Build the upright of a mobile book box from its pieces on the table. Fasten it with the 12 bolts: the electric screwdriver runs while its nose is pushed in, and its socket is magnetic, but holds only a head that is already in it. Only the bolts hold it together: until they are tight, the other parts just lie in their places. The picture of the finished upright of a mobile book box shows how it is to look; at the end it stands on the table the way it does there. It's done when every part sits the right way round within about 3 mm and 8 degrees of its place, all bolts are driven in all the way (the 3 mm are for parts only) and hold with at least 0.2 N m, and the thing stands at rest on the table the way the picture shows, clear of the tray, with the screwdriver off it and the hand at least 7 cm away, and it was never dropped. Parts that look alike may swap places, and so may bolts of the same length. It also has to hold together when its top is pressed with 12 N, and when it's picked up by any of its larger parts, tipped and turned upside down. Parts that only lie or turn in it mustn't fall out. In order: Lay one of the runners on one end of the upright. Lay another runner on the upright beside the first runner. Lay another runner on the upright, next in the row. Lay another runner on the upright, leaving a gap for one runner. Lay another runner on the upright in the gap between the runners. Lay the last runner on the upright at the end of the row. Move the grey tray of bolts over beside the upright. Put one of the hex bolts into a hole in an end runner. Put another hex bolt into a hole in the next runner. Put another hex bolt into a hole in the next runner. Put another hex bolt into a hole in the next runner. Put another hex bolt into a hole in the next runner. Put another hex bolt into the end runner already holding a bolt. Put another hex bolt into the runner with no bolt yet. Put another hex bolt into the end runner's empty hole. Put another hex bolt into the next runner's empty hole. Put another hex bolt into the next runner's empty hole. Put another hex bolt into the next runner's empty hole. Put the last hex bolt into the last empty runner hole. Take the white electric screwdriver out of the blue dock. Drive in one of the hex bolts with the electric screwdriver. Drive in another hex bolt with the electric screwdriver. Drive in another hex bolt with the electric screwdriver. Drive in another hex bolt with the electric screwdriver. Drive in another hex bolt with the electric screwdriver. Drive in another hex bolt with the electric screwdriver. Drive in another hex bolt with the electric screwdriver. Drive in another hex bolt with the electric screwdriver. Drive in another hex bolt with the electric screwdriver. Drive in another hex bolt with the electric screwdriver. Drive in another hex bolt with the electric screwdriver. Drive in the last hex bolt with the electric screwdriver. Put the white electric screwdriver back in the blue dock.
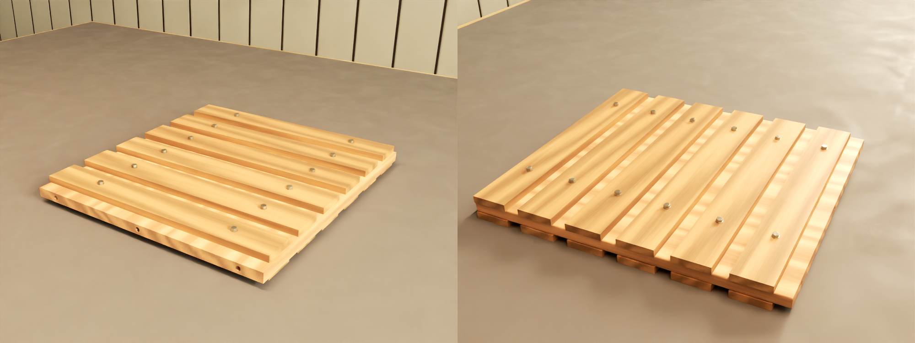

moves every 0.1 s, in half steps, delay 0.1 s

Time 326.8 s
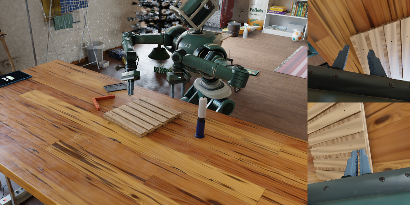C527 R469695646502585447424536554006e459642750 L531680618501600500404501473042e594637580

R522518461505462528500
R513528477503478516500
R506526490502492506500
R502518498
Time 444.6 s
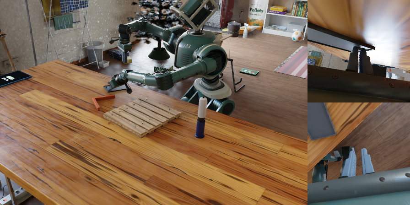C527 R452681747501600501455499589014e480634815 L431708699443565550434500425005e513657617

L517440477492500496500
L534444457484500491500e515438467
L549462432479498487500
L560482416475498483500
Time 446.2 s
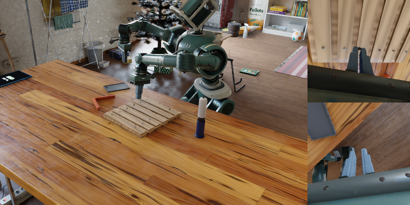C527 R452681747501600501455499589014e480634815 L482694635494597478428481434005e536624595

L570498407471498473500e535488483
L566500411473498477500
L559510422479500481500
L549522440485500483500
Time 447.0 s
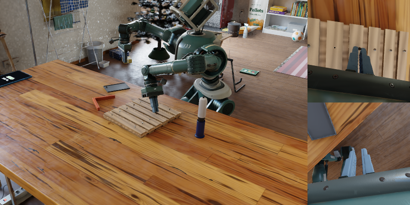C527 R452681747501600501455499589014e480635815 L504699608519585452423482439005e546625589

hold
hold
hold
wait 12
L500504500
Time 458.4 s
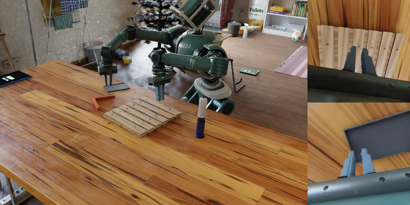C527 R430705701501600498594500534016e459637770 L509680606507598479424492435013e571624582

R504508494500552500500
R502516496500540500500
R500524498500524500500
R500522498500510500500
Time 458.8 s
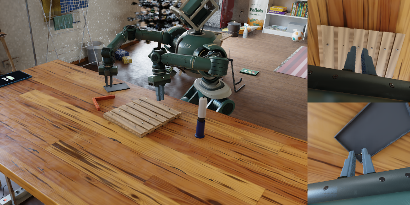C527 R431706699500600498600500495016e459638769 L509680607507598479424492435013e571624582

R502516500
R500508500
hold
R500506502
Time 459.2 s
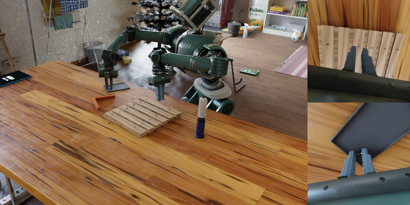C527 R431710699500600498600500491016e459639769 L509680607507598479424492435013e571624582

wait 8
R500506502502500498515
R500506500502500498507
hold
R496494504500500500500 L490504510502496502500
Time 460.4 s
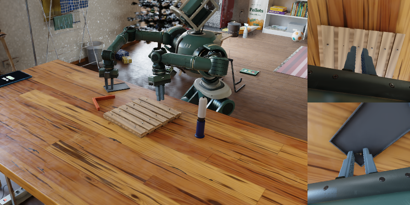C527 R432709699501600498600499491027e459639768 L509680607507598479424492435013e571624582

R504476506 L477506525502494508500
R511460526 L462510546501490516500
R524454557 L447514566503484524500
R533454577 L435516579505480528500e443482520
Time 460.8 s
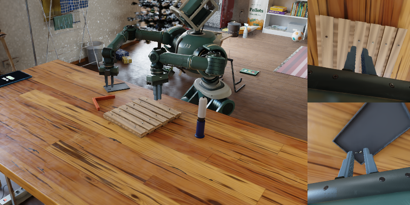C527 R433704703500600498600500491023e460635776 L503682614500598481429487430013e563623583

R536454584e528474587 L430518583507480530500
R538454584 L428516585509480530500
R538454586 L428516585509480528500
R538456586 L430516587511482528500
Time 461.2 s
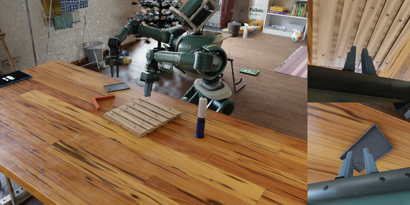C527 R440695719500600498600500491023e465632790 L490685629484597483443477421013e553621588

R536458586 L430516587511482530500
R533462581 L430516587513480531500e426500545
R529468573 L428516589513482529500
R524474557 L426514587515482529500
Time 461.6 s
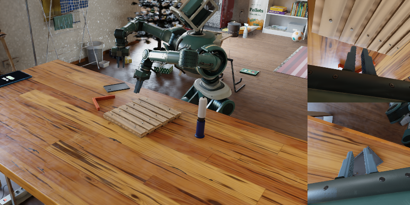C527 R448686737500600498600500491023e475631808 L474689648466593487461473412013e536621596

R516482539 L426514585517482529500
R511488520 L424512583517482529500e439522557
L424514583517484527500
L426514583519484527500
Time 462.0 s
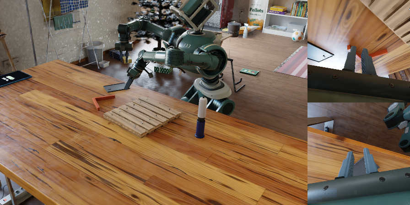C527 R452681746500600498600500491023e481633816 L458692667449586491479477405013e521625609

R498500500 L428512583519484529500
L430510585519486529500e455538568
L430510585521486527500
L439520575521488523500
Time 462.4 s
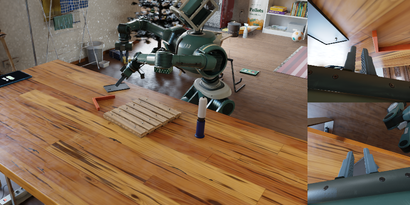C527 R452681747500600498600499491023e481633816 L443695685434575495494487401013e510633623

L451532558517492519500
L468536535509494514500
L485536515504498508500e493526520
L496524504
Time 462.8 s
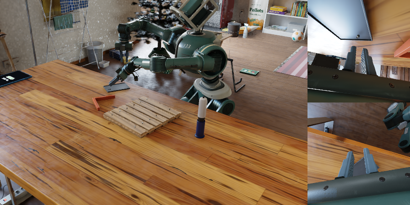C527 R452681747500600498600499491023e481633816 L432701698425566498502499400013e505643634

L498510498
hold
hold
L500500500
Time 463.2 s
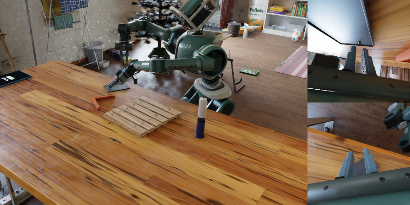C527 R452681746500600498600499491023e481633816 L431704699424565498502499400013e504645635

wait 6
L500502500
L500506502500504500500
L498510504500508500500
L498510502500506500500
L498510500
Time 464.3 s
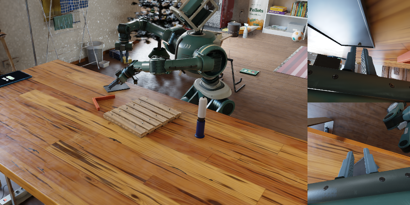C527 R452681746500600498600499491023e481633816 L431705699424565501499499400013e505645635

L498510500
L498510500
L500508500
L500506500
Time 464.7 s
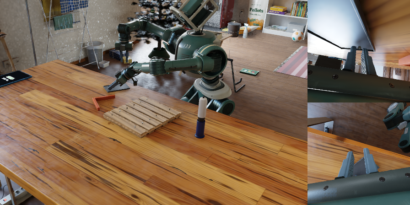C527 R452681747500600498600499491023e481633816 L431708699424565501498499400013e504647635

hold
hold
L502504498500500498486
hold
L500504500
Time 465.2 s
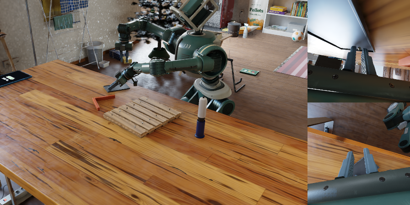C527 R452681747500600498600499491023e481633816 L431708699424565502498500400009e505647635

hold
R500500500
L500504498500500500500
hold
hold
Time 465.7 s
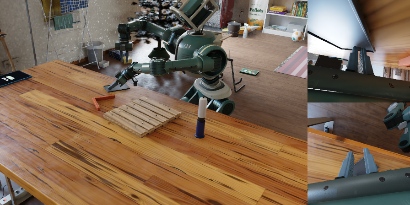C527 R452681747500600498600499491023e481633816 L431708700424564502497500400006e505647635

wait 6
L500500498
L500482496
L504460494498500498500
L517442481498500492500
L534440463497500486500e518440461
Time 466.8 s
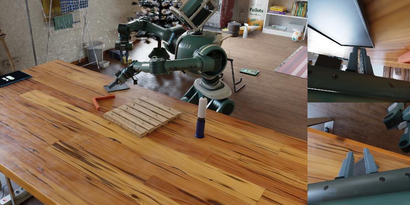C527 R452681747501600498600499491023e481633816 L431704699424565501498500400006e505645634

L555456442495500478500
L569476429493498470500
L573488421491498466500
L576494417492500462500
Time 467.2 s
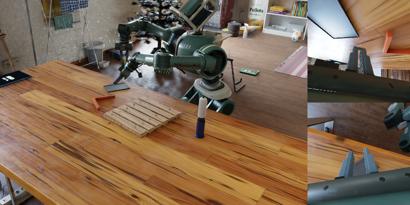C527 R452681746500600498600499491023e481633816 L442694688435576499498497400006e510634622

L578500415492500458500e543472442
L580504413492498456500
L584508414492498454500
L586508416492500452500
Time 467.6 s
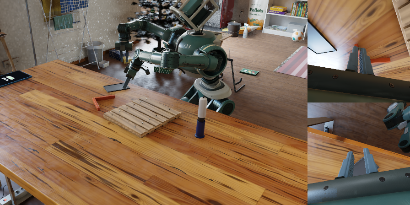C527 R452681747500600498600499491023e481633816 L459693670460592494496492400006e520628610

L586506418492500452500
L586502418492500452500
L584502416492500452500e537494468
L584502414494500454500
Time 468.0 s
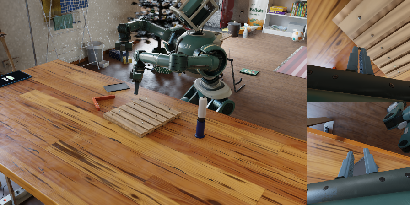C527 R452681747501600498600499491023e481633816 L480694650498599489492489401006e531627598

L582502413494500456500
L582500415494500458500
L580500415496500462500
L576500419496500464500
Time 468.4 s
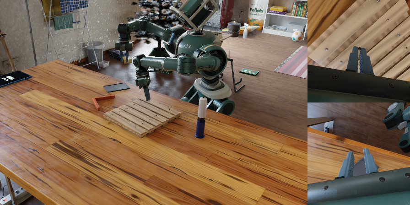C527 R452681747500600498600499491023e481633816 L496694634525596486489488401006e538628593

L567508427495500468500
L553516440497500476500e529508483
L532524463499500486500
L513528487498500494500
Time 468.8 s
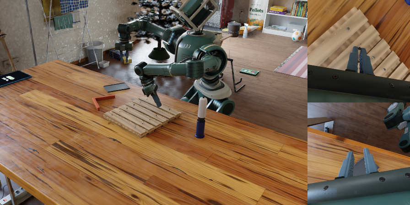C527 R452681746500600498600499491023e481633816 L510696618546587484486490402006e546630587

L504522496
L500512500
hold
hold
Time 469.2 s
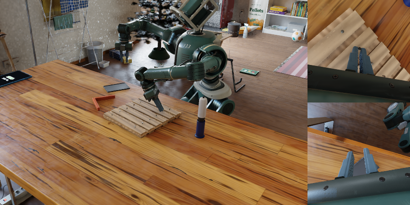C527 R452681747500600498600499491023e481633816 L512700617548586484486489402006e546632587

L500500500
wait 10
L500502500
L500506502
L502506502
L502506500
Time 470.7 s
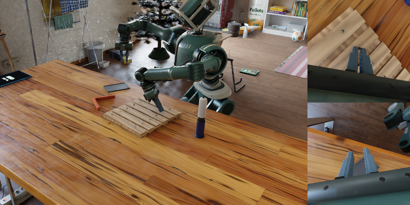C527 R452681747500600498600499491023e481633816 L512701617548586484486489402006e546633587

hold
L500504500
hold
L500502500
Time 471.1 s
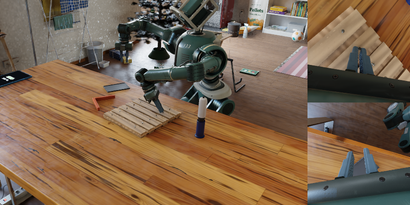C527 R452681747500600498600499491023e481633816 L512702617548586484486489402006e546633587

L500502500
L500504500
L500504500
hold
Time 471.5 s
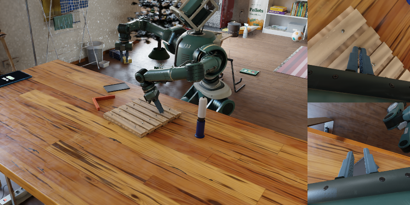C527 R452681747500600498600499491023e481633816 L512702617548586484486489402006e546633587

hold
hold
hold
hold
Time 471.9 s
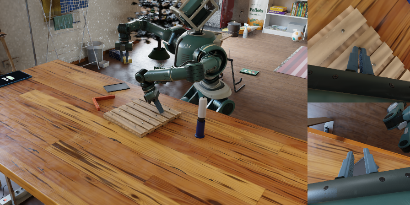C527 R452681747500600498600499491023e481633816 L512703617548586484486489402006e546633587

hold
hold
hold
hold
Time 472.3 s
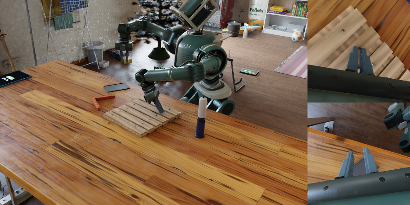C527 R452681747500600498600499491023e481633816 L512703617548586484486489402006e546633587

hold
hold
hold
hold
hold
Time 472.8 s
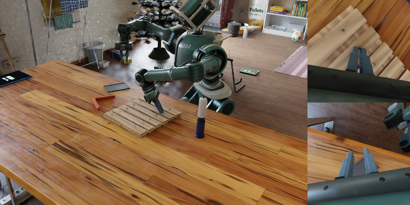C527 R452681747500600498600499491023e481633816 L512703617548586484486489402006e546633587

hold
hold
hold
hold
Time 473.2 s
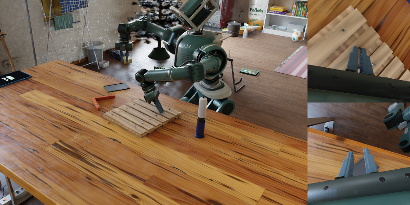C527 R452681747500600498600499491023e481633816 L512703617548586484486489402006e546633587

hold
hold
hold
hold
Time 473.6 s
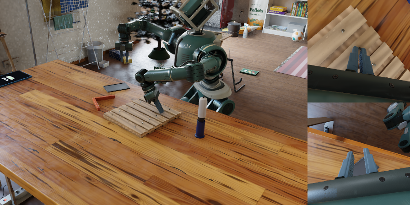C527 R452681747500600498600499491023e481633816 L512703617548586484486489402006e546633587

hold
hold
hold
hold
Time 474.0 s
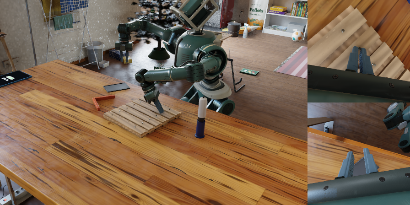C527 R452681747500600498600499491023e481633816 L512703617548586484486489402006e546633587

hold
hold
hold
hold
hold
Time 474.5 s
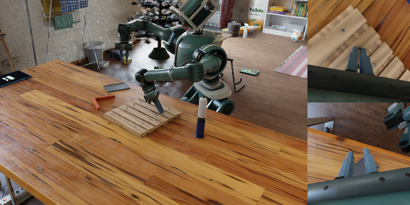C527 R452681747500600498600499491023e481633816 L512703617548586484486489402006e546633587

hold
hold
hold
hold
hold
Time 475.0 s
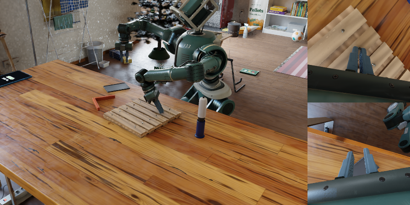C527 R452681747500600498600499491023e481633816 L512703617548586484486489402006e546633587

hold
hold
hold
hold
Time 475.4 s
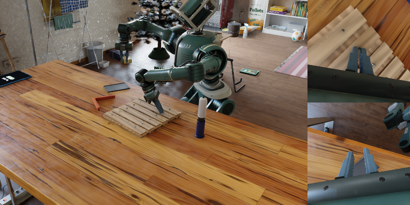C527 R452681747500600498600499491023e481633816 L512703617548586484486489402006e546633587

hold
hold
hold
hold
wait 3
